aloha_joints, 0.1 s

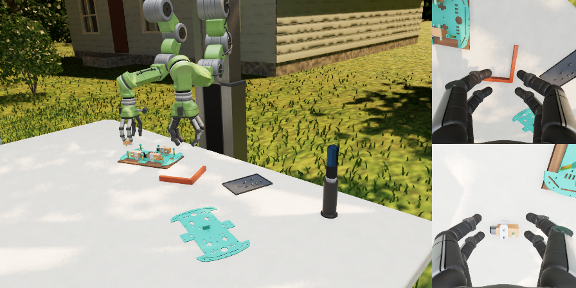R joints -17 -46 67 67 32 -101 16, 365 -103 43, 7 5 -100, 85 53 8, 76, tips 18 -46 147, 18 46 146, -18 46 147, -18 -46 146. L joints 29 -19 62 62 50 -134 -39, 421 390 140, 0 0 -100, -50 87 0, 42, tips 18 29 146, 18 -29 147, -18 -29 147, -18 29 147. Torso joints 773. Base. Camera 1167 1359 550, -64 -70 -33, -73 69 -5
[0.513, -0.330, 1.088, 1.090, 0.870, -2.342, -0.689, 0.34, 0.018, 0.029, 0.146, 0.018, -0.029, 0.147, -0.018, -0.029, 0.147, -0.018, 0.029, 0.147, -0.300, -0.798, 1.173, 1.167, 0.566, -1.758, 0.285, 0.61, 0.018, -0.046, 0.147, 0.018, 0.046, 0.146, -0.018, 0.046, 0.147, -0.018, -0.046, 0.146, 0.773, 0.000, 0.000, 0.000]

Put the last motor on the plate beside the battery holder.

[0.513, -0.331, 1.088, 1.091, 0.869, -2.342, -0.690, 0.34, 0.018, 0.029, 0.146, 0.018, -0.029, 0.147, -0.018, -0.030, 0.147, -0.018, 0.029, 0.147, -0.301, -0.763, 1.130, 1.138, 0.541, -1.702, 0.261, 0.60, 0.018, -0.047, 0.147, 0.018, 0.046, 0.147, -0.018, 0.046, 0.146, -0.018, -0.046, 0.146, 0.773, 0.000, 0.000, 0.000]
